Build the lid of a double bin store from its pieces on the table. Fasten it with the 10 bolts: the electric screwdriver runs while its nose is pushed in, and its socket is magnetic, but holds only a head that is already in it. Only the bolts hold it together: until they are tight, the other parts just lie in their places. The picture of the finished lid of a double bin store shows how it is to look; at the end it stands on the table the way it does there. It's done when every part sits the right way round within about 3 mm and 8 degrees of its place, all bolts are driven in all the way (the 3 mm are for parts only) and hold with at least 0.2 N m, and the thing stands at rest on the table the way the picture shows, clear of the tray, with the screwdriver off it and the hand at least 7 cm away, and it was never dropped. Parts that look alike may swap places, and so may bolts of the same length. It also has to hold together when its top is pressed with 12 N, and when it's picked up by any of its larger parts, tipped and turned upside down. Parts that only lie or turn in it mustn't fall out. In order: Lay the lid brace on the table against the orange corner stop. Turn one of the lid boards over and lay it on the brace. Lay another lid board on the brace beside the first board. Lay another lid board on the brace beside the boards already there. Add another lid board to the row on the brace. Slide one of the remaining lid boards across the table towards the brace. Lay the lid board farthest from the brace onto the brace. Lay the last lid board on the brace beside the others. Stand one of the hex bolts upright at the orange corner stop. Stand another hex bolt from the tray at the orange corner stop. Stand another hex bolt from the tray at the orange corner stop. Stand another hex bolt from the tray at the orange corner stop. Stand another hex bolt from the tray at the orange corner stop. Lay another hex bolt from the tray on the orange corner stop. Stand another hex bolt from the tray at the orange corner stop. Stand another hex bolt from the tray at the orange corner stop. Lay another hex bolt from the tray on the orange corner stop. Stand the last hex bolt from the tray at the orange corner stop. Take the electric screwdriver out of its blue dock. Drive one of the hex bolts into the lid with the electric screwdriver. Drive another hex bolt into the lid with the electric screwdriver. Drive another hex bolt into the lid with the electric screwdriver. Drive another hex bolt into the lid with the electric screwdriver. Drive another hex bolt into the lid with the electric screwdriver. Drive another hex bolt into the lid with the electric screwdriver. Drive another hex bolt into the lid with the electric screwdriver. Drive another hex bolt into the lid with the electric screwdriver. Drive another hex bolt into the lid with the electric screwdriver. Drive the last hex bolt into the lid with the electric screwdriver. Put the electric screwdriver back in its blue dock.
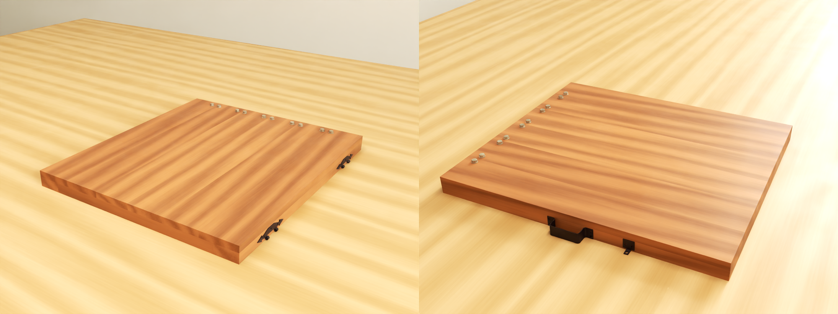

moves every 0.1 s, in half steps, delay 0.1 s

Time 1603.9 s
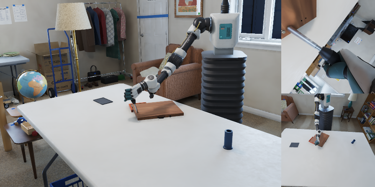C517 R461637683405526517489525404000t534566601i520538568m506537567r491534562l477534557e559589752

R500494496t500500501
R504492502502500500500
R506490504
hold
hold
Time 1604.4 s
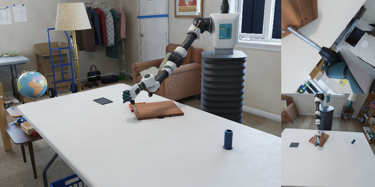C517 R460637682406529519490530405000t535564603i520538568m506537567r491534562l477534557e559588750

hold
hold
hold
hold
hold
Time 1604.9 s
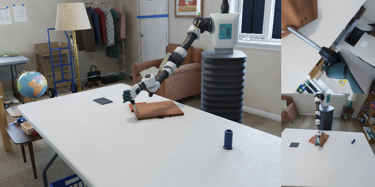C517 R461637682406528518490530405000t535564603i520538568m506537567r491534562l477534557e559589750

R502492502500498498500
Rm499508489
hold
hold
hold
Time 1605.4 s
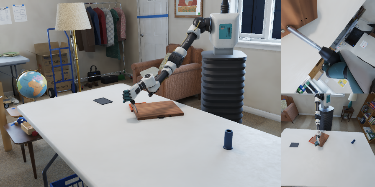C517 R461637682406529518491529405000t535564603i520538568m505537567r491534562l477534557e559589751

Rm500508489r499509490
hold
hold
hold
hold
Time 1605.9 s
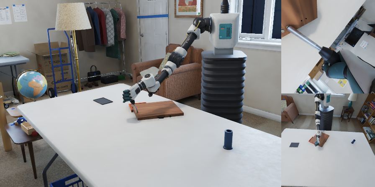C517 R460637682406529518491530405000t535564603i520538568m505537567r491534562l477534557e559589751

hold
hold
hold
hold
Rm501508489
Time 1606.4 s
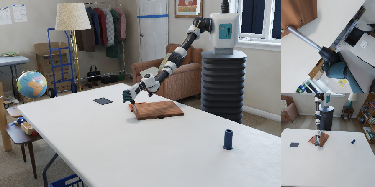C517 R460637682406529518491530405000t535564603i520538568m505537567r491534562l477534557e559589750

hold
hold
hold
hold
hold
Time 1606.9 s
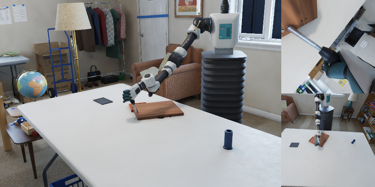C517 R460637682406529518491530405000t535564603i520538568m506537567r491534562l477534557e559589750

hold
hold
Rm500508490
hold
hold
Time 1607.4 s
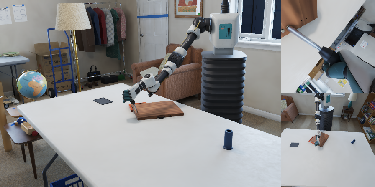C517 R460637682406529518491530405000t535564603i520538568m506537567r491534562l477534557e559589750

R506488504498500502500
R511476507496500504500
R511468515494500506500
R506470526492500507500
R501476540493500509500m499508490
